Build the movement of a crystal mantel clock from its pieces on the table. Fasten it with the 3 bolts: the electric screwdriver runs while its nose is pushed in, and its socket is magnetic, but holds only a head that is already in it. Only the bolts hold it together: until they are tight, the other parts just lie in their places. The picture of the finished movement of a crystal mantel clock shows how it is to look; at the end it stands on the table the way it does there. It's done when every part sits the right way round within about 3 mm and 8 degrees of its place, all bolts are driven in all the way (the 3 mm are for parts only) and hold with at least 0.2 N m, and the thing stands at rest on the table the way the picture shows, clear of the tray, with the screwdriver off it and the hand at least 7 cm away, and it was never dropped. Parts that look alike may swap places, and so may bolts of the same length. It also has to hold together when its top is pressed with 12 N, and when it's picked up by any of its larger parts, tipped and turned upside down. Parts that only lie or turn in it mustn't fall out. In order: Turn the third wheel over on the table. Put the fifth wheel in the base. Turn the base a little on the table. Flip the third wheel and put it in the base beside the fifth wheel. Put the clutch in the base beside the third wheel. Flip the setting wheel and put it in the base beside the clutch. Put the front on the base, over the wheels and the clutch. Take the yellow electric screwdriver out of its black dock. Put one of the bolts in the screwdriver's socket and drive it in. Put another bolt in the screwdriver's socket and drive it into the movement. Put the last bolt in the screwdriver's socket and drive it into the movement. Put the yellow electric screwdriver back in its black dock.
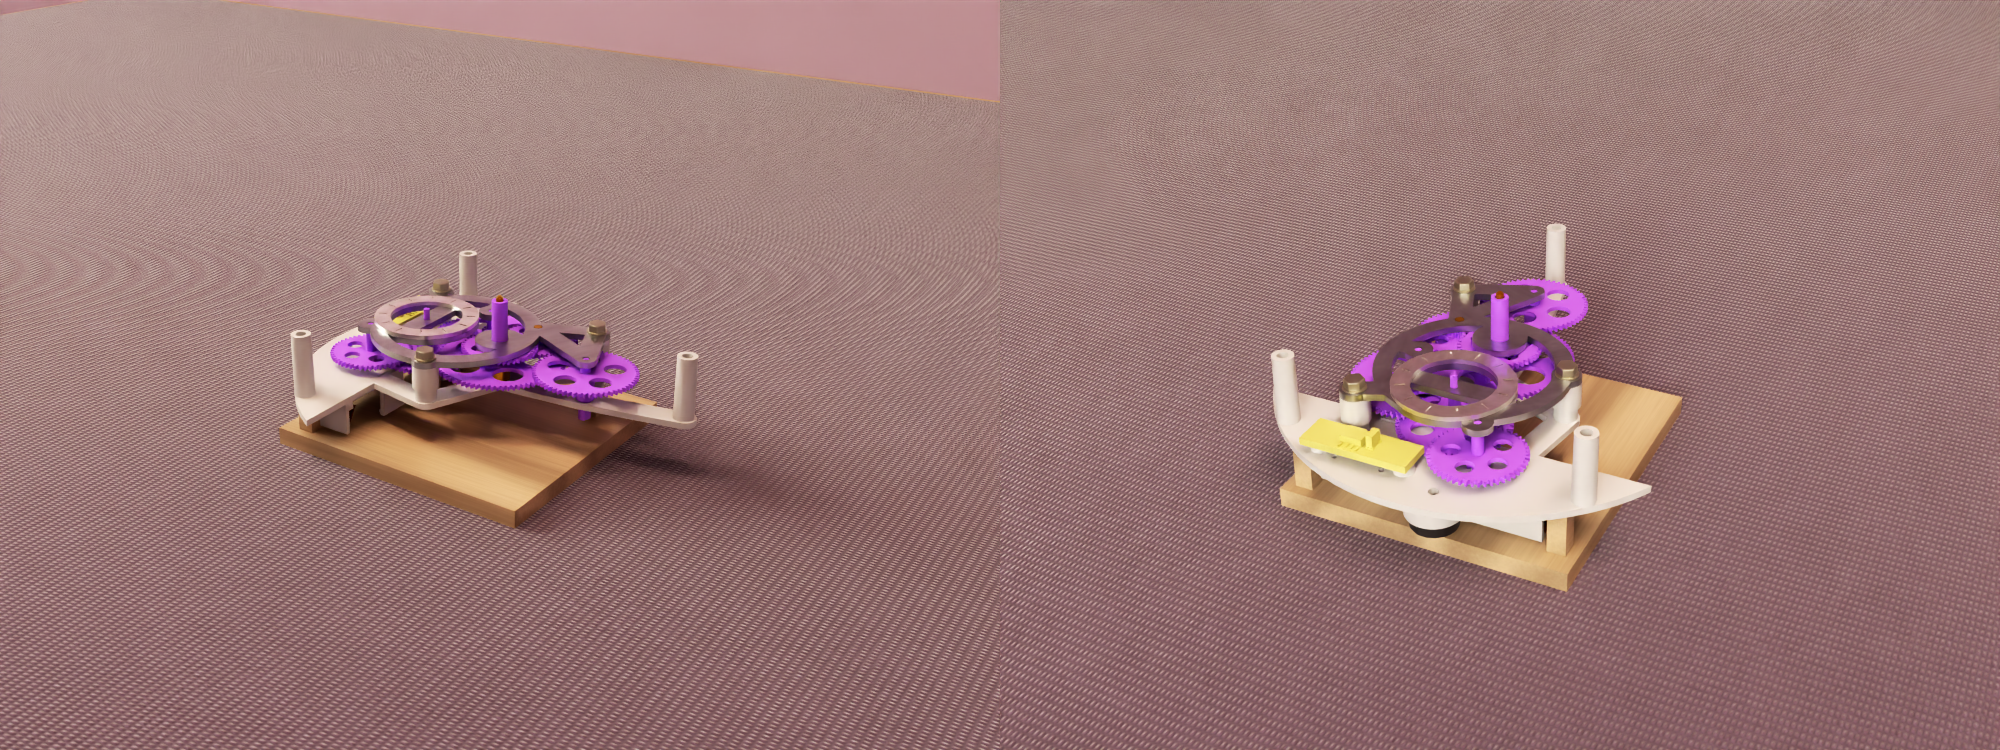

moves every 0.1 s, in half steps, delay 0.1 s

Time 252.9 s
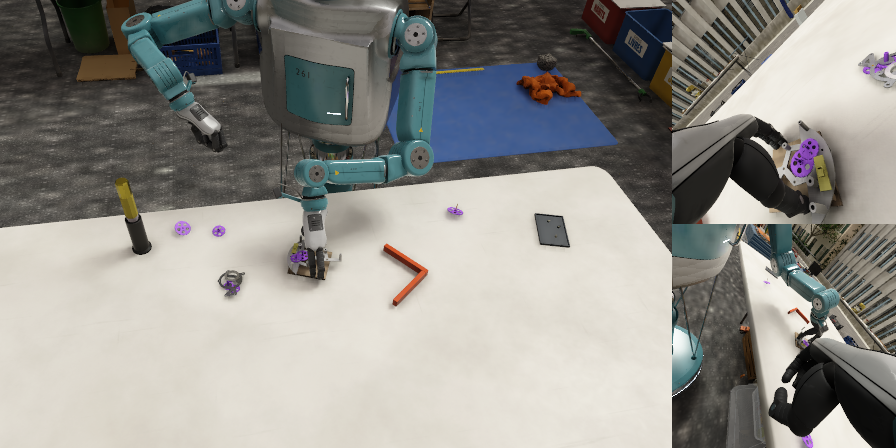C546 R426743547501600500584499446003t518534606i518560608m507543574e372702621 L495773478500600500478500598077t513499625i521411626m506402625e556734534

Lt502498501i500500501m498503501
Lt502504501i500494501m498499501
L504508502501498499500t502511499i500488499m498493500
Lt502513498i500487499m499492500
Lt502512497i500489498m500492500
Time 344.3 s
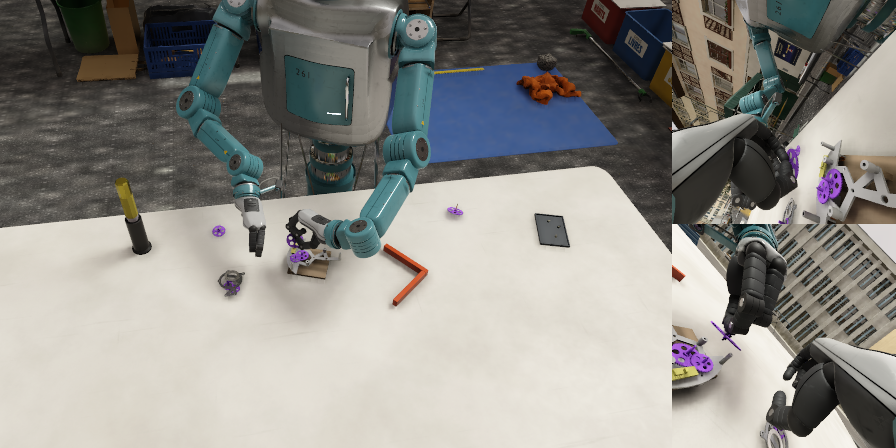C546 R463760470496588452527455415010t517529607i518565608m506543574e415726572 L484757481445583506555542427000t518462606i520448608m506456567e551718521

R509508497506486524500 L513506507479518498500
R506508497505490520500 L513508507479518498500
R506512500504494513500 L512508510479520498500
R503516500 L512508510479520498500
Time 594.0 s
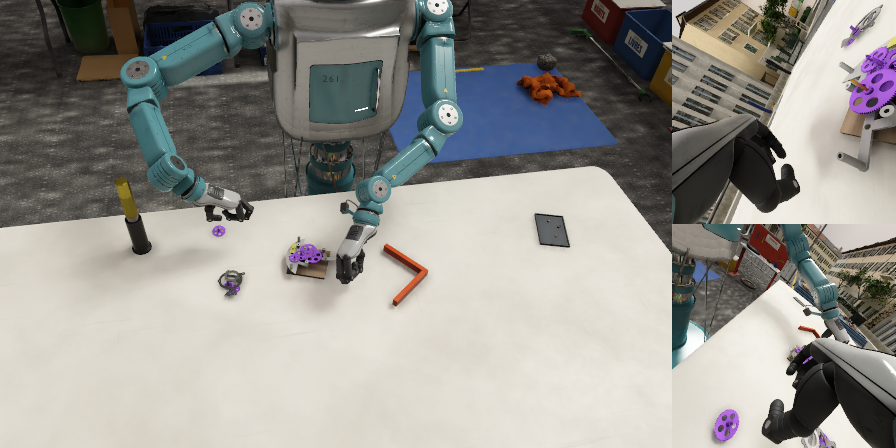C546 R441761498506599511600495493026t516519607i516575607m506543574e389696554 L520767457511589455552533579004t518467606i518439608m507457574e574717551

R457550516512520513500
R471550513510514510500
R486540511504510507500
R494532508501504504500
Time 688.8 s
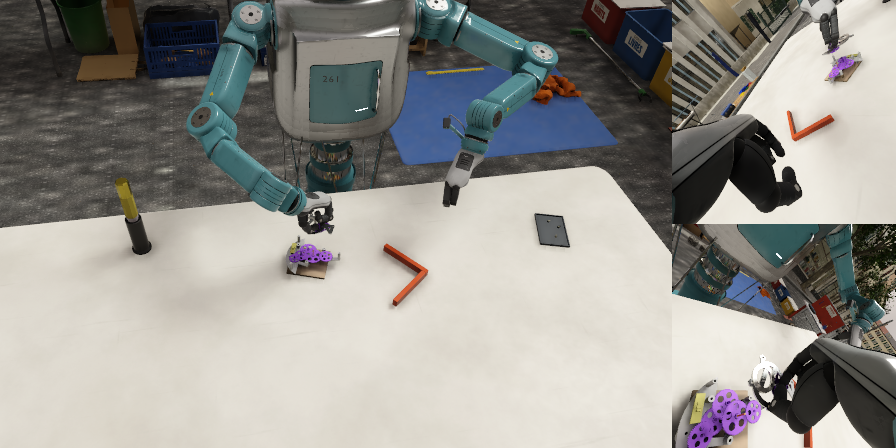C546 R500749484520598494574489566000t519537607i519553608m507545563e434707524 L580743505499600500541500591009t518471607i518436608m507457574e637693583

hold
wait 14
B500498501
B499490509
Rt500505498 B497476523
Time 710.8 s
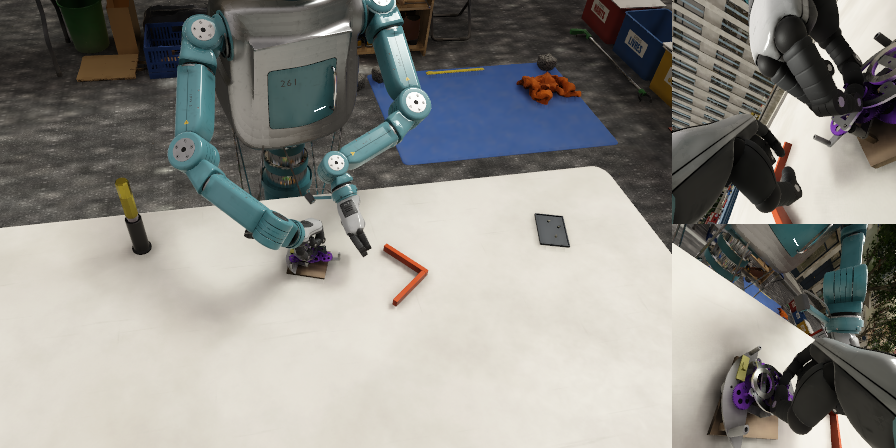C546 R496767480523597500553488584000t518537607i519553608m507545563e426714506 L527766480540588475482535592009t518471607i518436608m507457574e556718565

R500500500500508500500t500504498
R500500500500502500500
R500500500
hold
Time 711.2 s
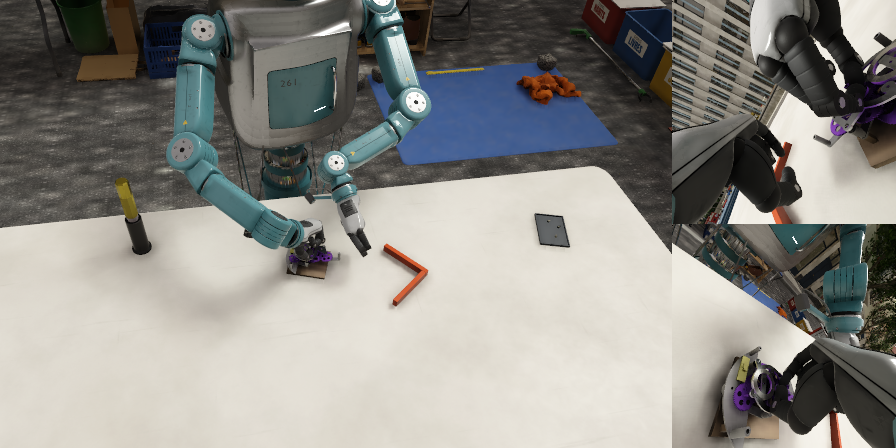C546 R497767480523597500555487583000t518537607i519553608m507545563e425715506 L527765480540588475482535592009t518471607i518436608m507457574e556718565

hold
hold
hold
hold
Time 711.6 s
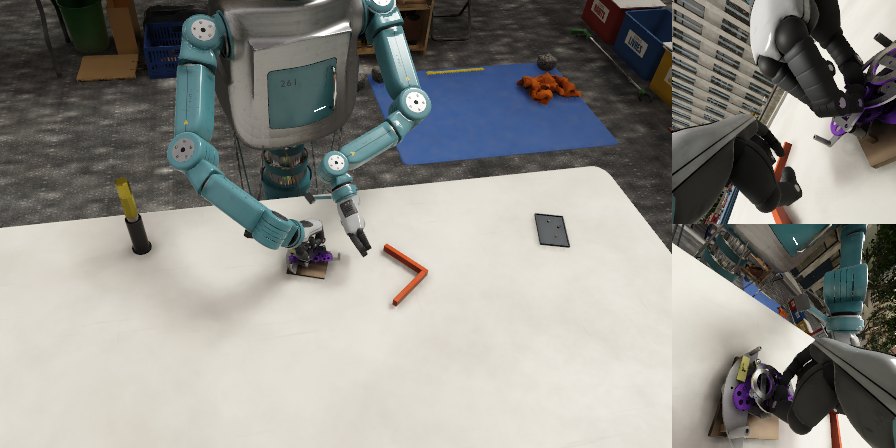C546 R497767480523597500555488583000t518537607i519552608m507545563e425715506 L527766480540588475482535592009t518471607i518436608m507457574e556718565

hold
hold
hold
hold
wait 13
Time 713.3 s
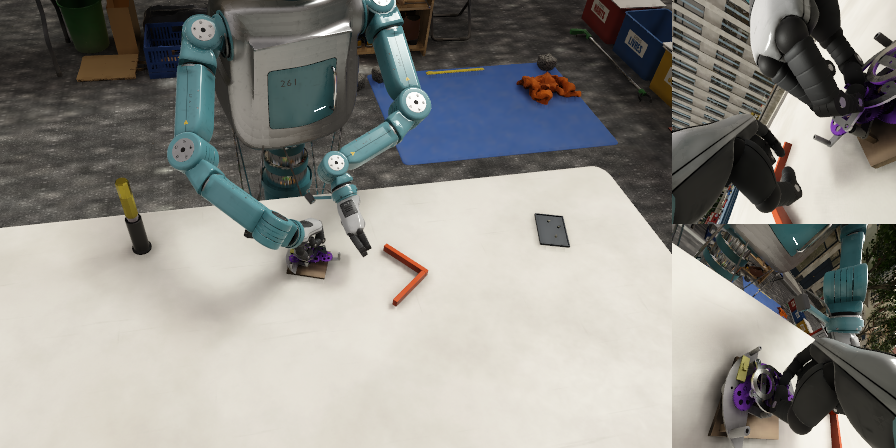C546 R497767480523597500555488583000t518537607i519552608m507545563e425715506 L527766480540588475482535592009t518471607i518436608m507457574e556718565

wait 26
R499502499501500501500
R499506499501502501500
R500508500
R499506501
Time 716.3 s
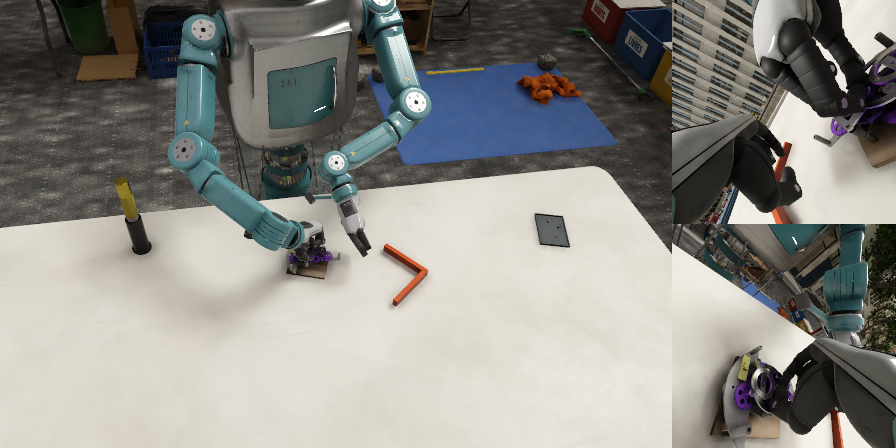C546 R496769480522598500556487582000t518537607i519553608m507545563e425715506 L527766480540588475482535592009t518471607i518436608m507457574e556718565

R500504500500496500500
R500502500
R499500499500504500500t501505497
R499502496500512500500
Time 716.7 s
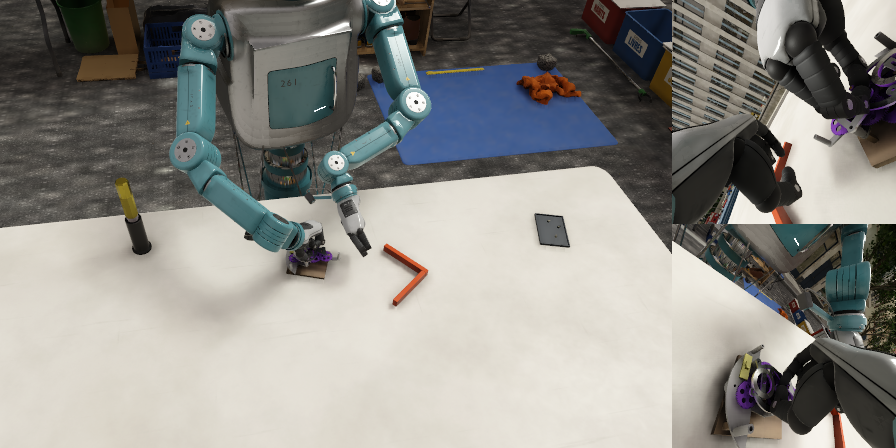C546 R496769480522598500556487582000t518537606i519552608m507545563e426715506 L527766480540588475482535592009t518471607i518436608m507457574e556718565

R499500499500504500500
R499500501500494500500
hold
R500500500500500500500
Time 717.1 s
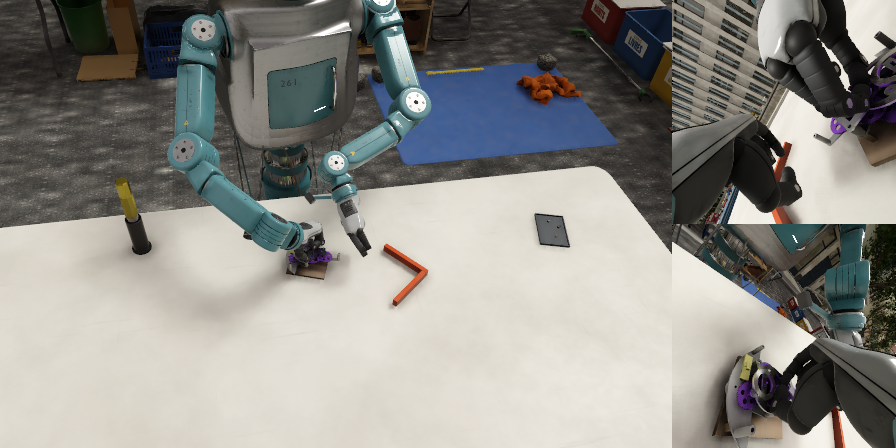C546 R496769480522598500556487582000t518539605i520550606m507545563e425715506 L527766480540588475482535592009t518471607i518436608m507457574e556718565

Rt500504499
Ri500497499
hold
Rt500504498
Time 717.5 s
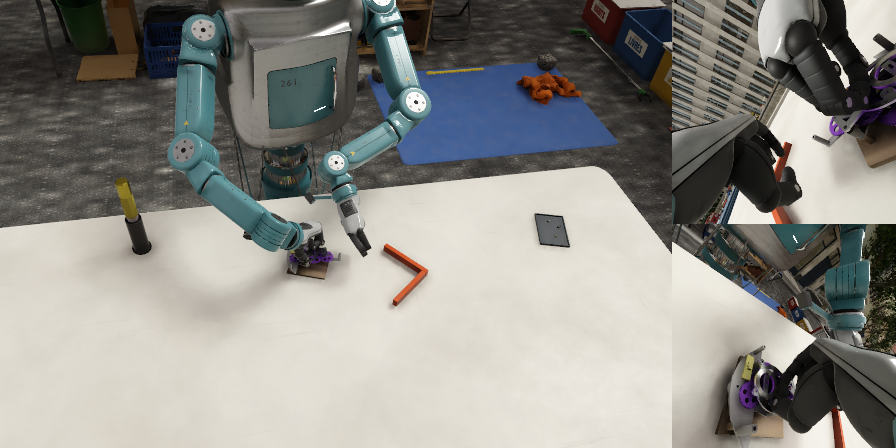C546 R496769480522598500556487582000t518540606i520550607m507545563e425715506 L527765480540588475482535592009t518471607i518436608m507457574e556718565

hold
Rt500505498
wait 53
Rt500503498i500499498m500500501
Rt500498499i499505500m500498504
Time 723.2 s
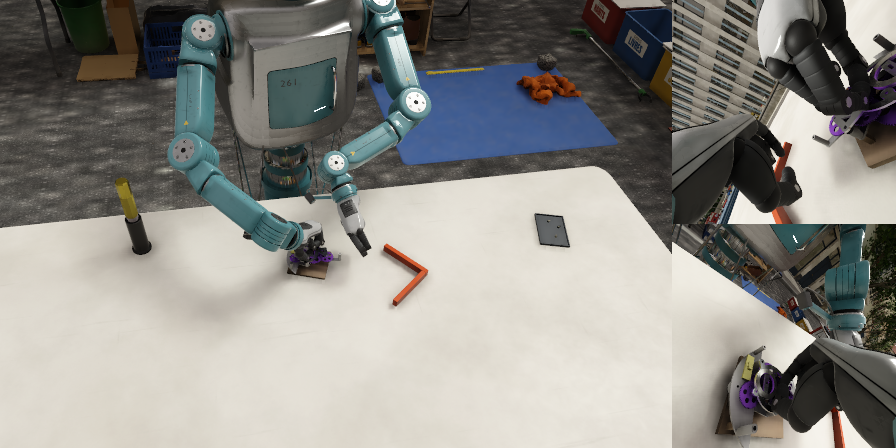C546 R496769480522597500556487582000t518540606i519550607m507545563e425715506 L527765480540588475482535592009t518471607i518436608m507457574e556718565

Rt500494500i499510501m500498507
Rt500492501i499510501m500499506
Rm500500504
Rm499501505
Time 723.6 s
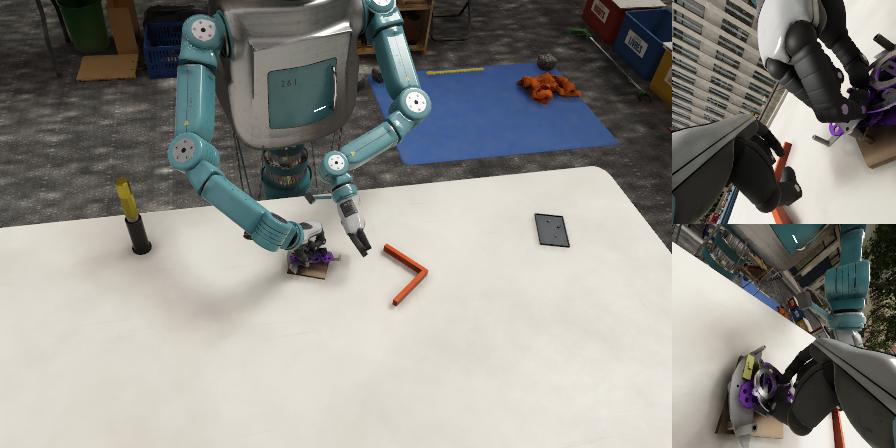C546 R496769480522597500556487582003t518533606i518560608m507543570e425715506 L527765480540588475482535592009t518471607i518436608m507457574e556718565

hold
hold
R500498500
R500496500
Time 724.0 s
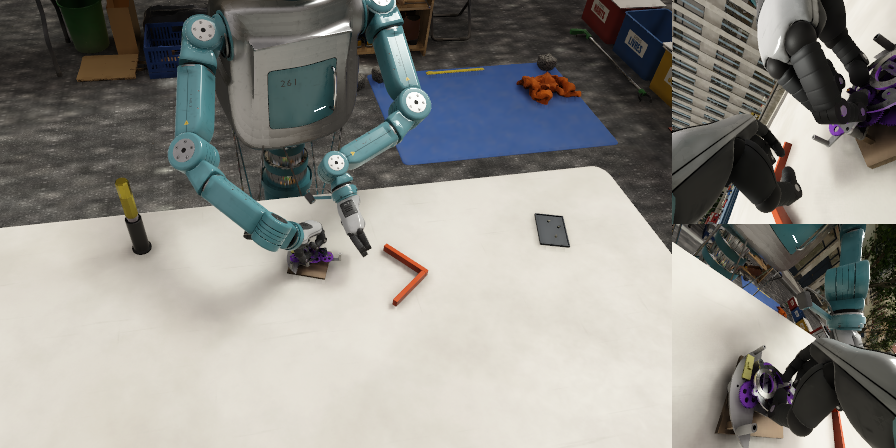C546 R496769480522598500556487582005t518532606i518561608m506544574e425715506 L527766480540588475482535592009t518471607i518436608m507457574e556718565

R500488500
R500480500
R500468500
R500458500e486482491
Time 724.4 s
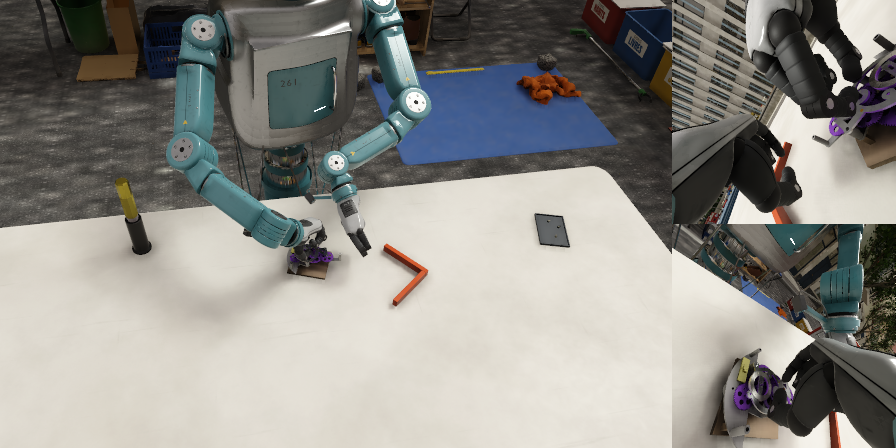C546 R496764480522598500556487582005t518532606i518561608m506544574e424714506 L527766480540588475482535592009t518471607i518436608m507457574e556718565

R501466501
hold
R500498500
hold
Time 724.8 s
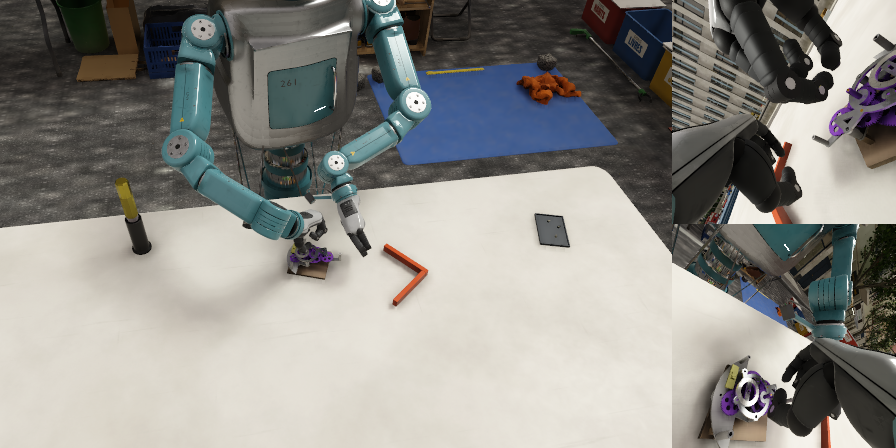C546 R496760480522598500556487582005t518532606i518561608m506544574e423712504 L527766480540588475482535592009t518471607i518436608m507457574e556718565

hold
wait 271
R497492500500502500500 L501496501e506492497
R487474501501508501500 L507478507501500501500
R476450498504514504500 L519464517503500503500
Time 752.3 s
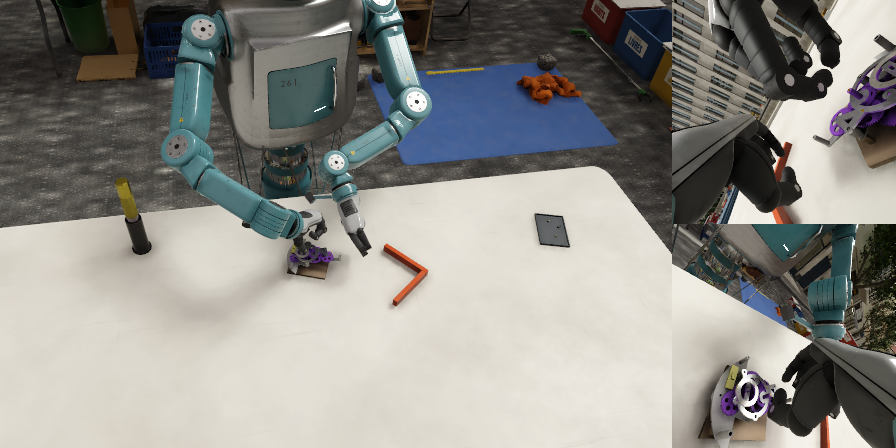C546 R495758480522598500558487580005t518532606i518561608m506544574e421712504 L528764481539588475482534592009t518471607i518436608m507457574e558717565

R466424499507522507500 L541462538506502506500
R465410501507530510500 L562466557510502510500
R465410503507534510500 L573470566511502514500e596480552
R465418503507534510500 L578472567512502516500
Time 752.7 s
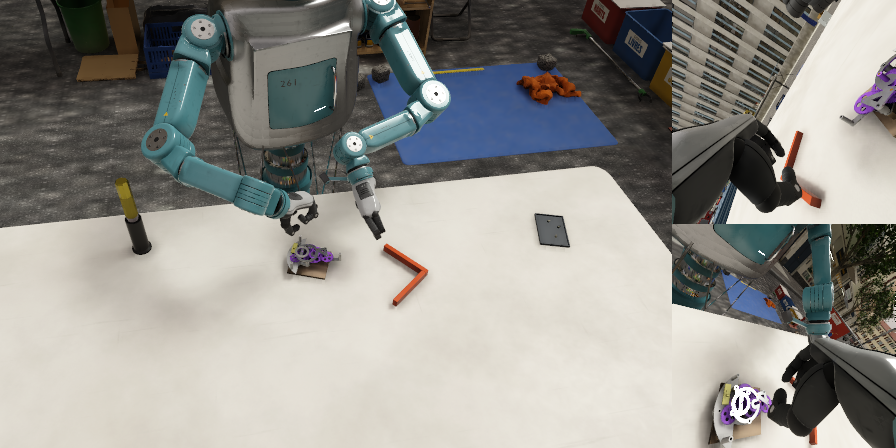C546 R488740480515599500574488566005t518532606i518561608m506544574e409706503 L539756492532592479482528594009t518471607i518436608m507457574e574714573

R466422502507534510500e449462499 L576474566514502517500
R466424502505534511500 L575476564515502519500
R463422502504534510500 L572474564514502520500
R462420500504534510500 L572474564514502520500e567460580
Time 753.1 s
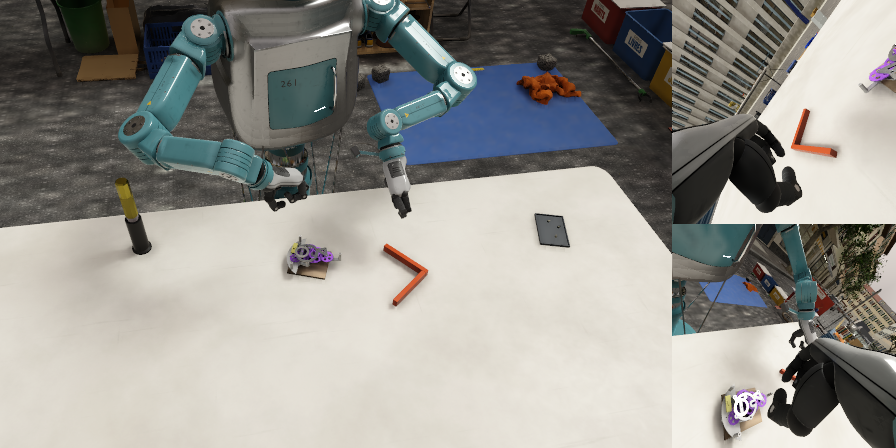C546 R480724481508600500589493545005t518532606i518561608m506544574e399698503 L554751506519597487480516597009t518471607i518436608m507457574e591709588

R462416500504534510500 L570476565515504519500
R462418500503532509500 L571476563515502519500
R467432501501524507500 L568478560512502516500
R475448499501516504500 L564480555510502513500
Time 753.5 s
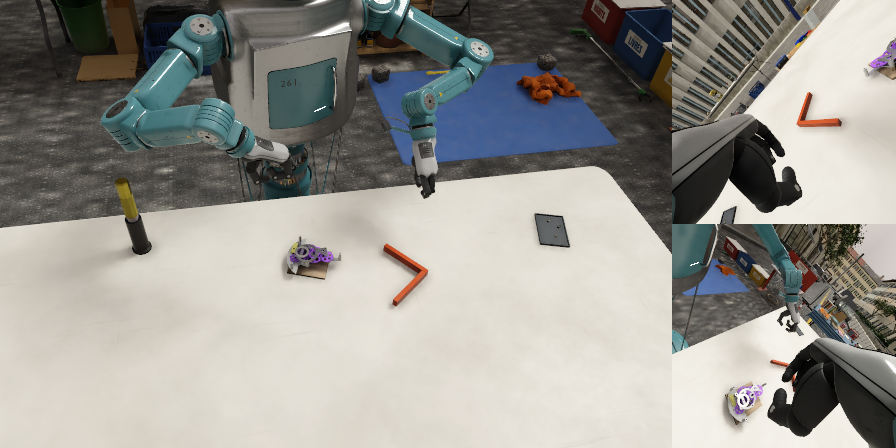C546 R472707481502600500597498524005t518532606i518561608m506544574e393690504 L568746520506600496481505598009t518471607i518436608m507457574e602700606

R483464500501510504500 L553484547507502510500
R489476500 L540486536504500507500
R496488498500502500500 L526492525504500504500
L518494516503500503500
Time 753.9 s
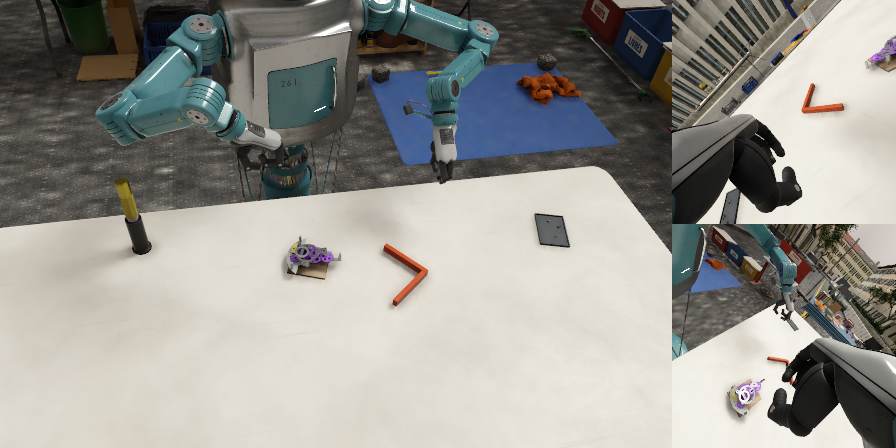C546 R469701481500600501598499519005t518532606i518561608m506544574e392687504 L576743528500600500482500598009t518471607i518436608m507457574e605695618

hold
L503500503
hold
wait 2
B500501497
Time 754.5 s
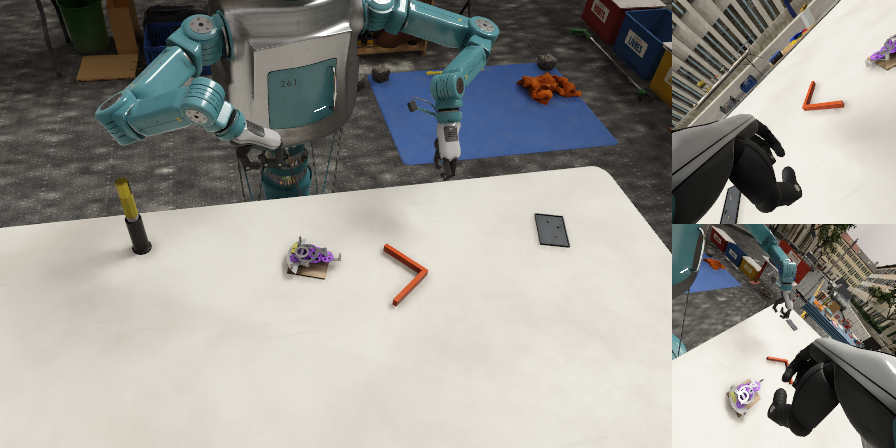C546 R469701480501600501598499519005t518532606i518561608m506544574e392687504 L577743530500600500482500598009t518471607i518436608m507457574e606694619

B500503489
B500507476
B499510463
B499513452
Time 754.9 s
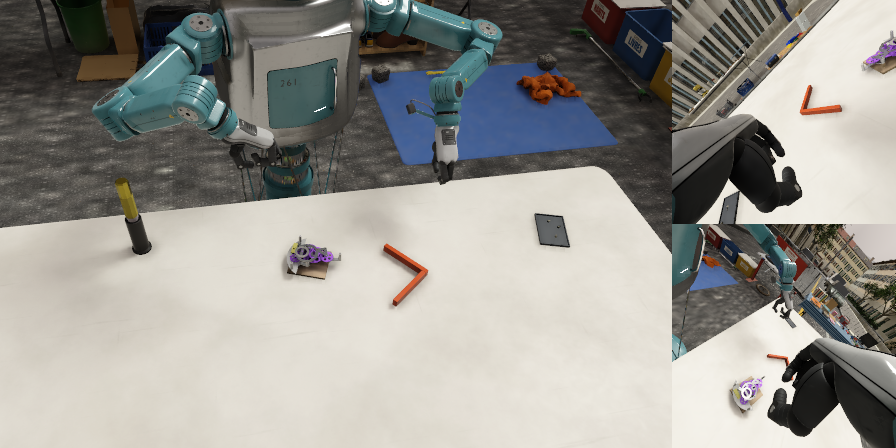C546 R462701482501600501599499512005t518532606i518561608m506544574e387687510 L574743523500600501488499599009t518471607i518436608m507457574e608694611

R499500501 B500516442
B500519435
B500520430
B500520427
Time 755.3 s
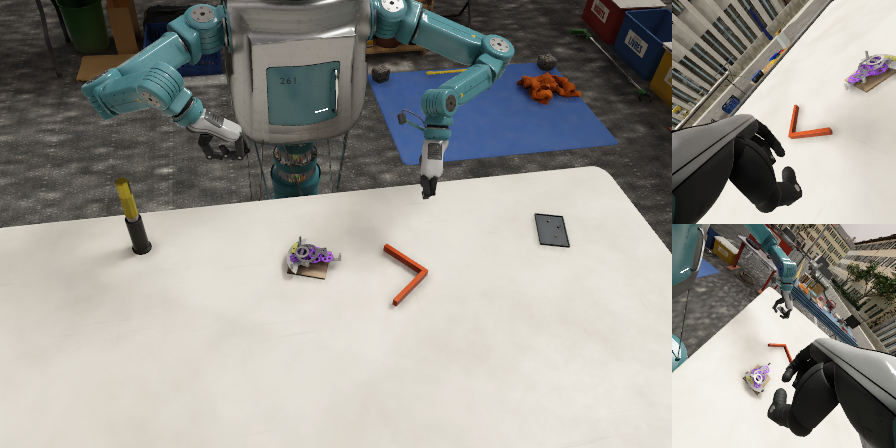C546 R443701489501600501600499493005t518532606i518561608m506544574e375687532 L561743508500600501508499600009t518471607i518436608m507457574e612694587

B500520427
B500520429
B500518434
B499516441
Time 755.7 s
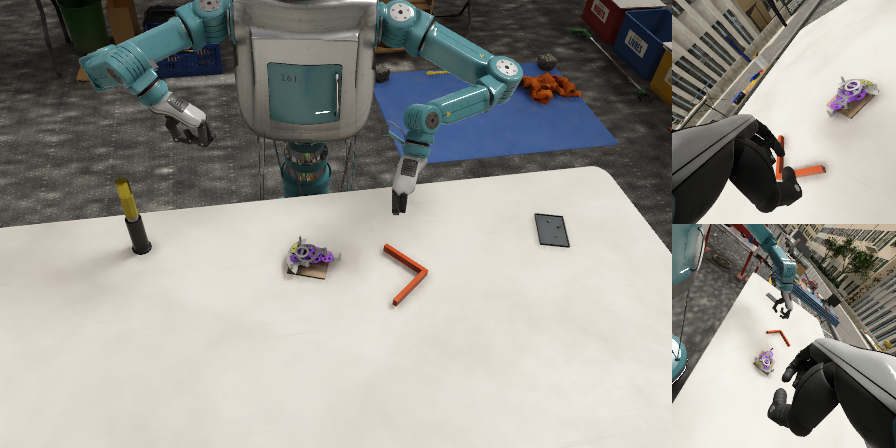C546 R424701502501600500596499471005t518532606i518561608m506544574e367687558 L543743494500600501530499595009t518471607i518436608m507457574e610694560

B499514451
B500511462
B500507474
B500503486
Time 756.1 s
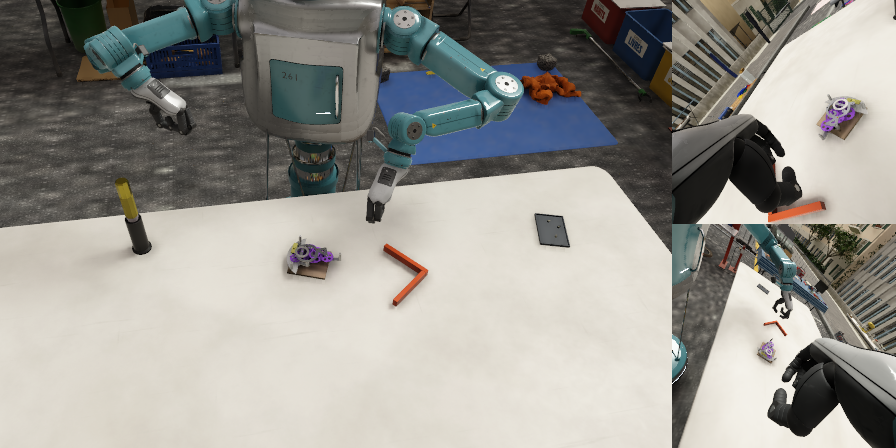C546 R415701510501600500591499460005t518532606i518561608m506544574e365687573 L532743488500600501541499591009t518471607i518436608m507457574e606694546

hold
hold
hold
hold
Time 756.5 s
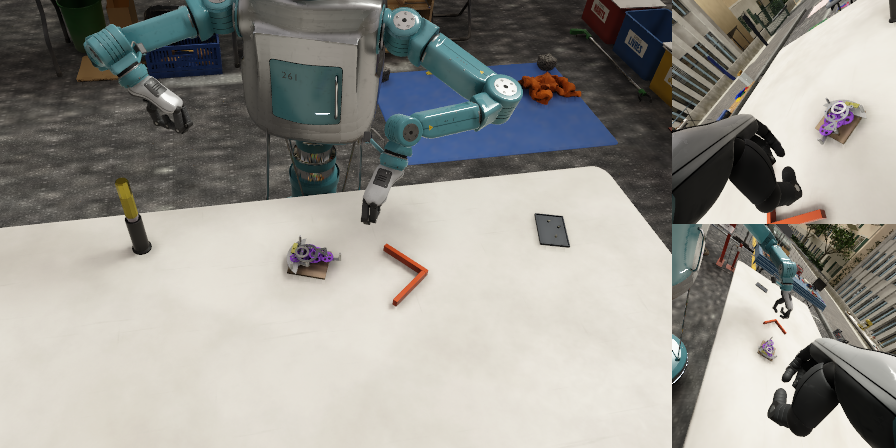C546 R414701511501600500591499459005t518532606i518561608m506544574e365687574 L531743488500600501542500591009t518471607i518436608m507457574e606694545

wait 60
Rt507505502i500503500m500501503
Rt530517501i501509500m500504510
Rt544534492i502513498m499517526
Rt540547479i503514497m499531531
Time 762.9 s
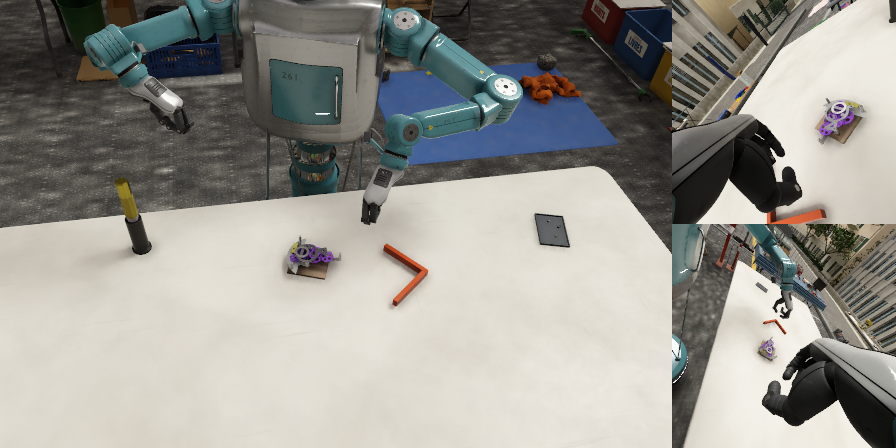C546 R414701511501600500591499459000t547547609i519569607m505548587e365687574 L531743488500600501542500591009t518471607i518436608m507457574e606694545

Rt519548470i503511498m499535524
Rt502531478i503507499m500524511
Rt498514490m500512503
Rt496506497i501501500
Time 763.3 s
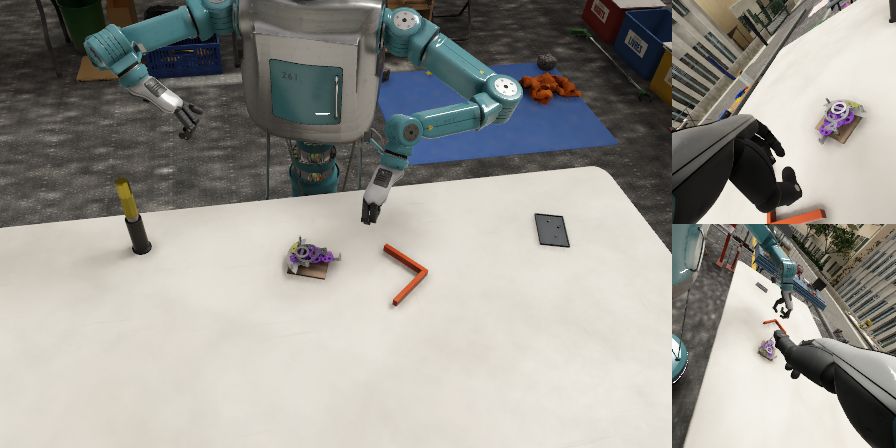C546 R414701511501600500591499459000t567593581i523580605m505582611e365687574 L531743488500600501542500591009t518471607i518436608m507457574e606694545

Rt497502500
R497500497502502496500t497502499
R492502494503506489500
R486502491503512480500
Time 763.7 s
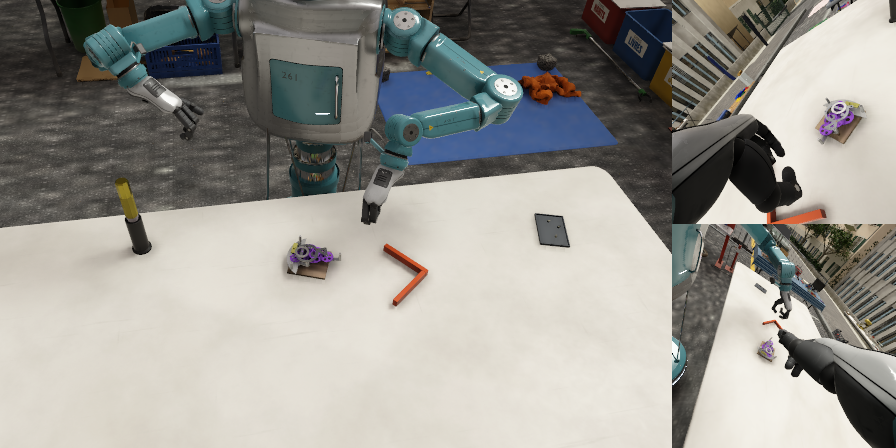C546 R414701510505600501590496457000t564595580i523581605m505584611e365688575 L531743488500600501542500591009t518471607i518436608m507457574e606694545

R480504488506518475500
R478504488508520470500
R480506488509520469500
R482508490511518471500
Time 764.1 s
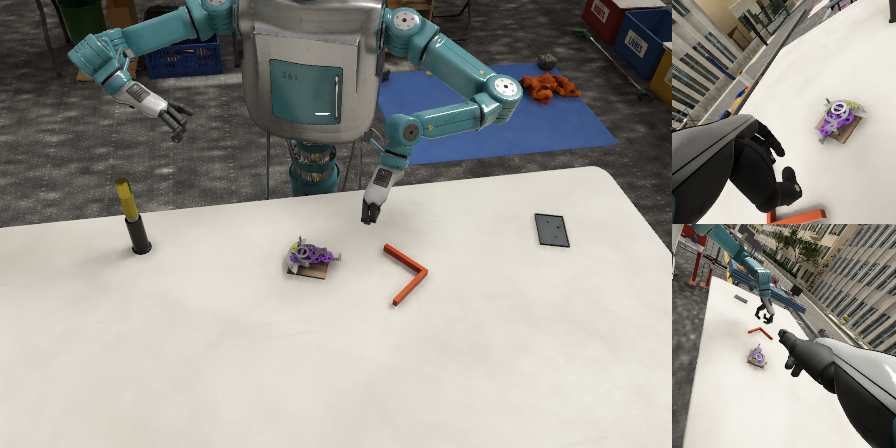C546 R410702508525597505581481445000t564596579i523581605m505584611e363691579 L531743488500600501542500591009t518471607i518436608m507457574e606694545

R483506488512518469500
R483506488512518469500
R482506490513518471500
R482506490515518472500
